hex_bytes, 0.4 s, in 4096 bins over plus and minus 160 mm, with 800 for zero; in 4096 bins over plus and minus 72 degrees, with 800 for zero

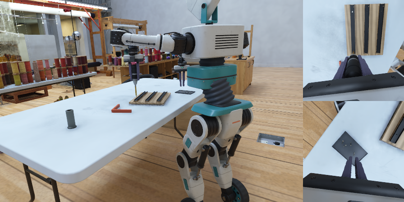R 248 346 1740, 1 100 0, -100 1 -1, 12. L -128 225 1434, 0 100 0, 99 0 -13, 37. Base. Camera 409, -1 26 96, 100 5 0

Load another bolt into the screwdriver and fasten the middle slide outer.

80D8088D580280280FEBB7FF80C89C800800800EB9800800800
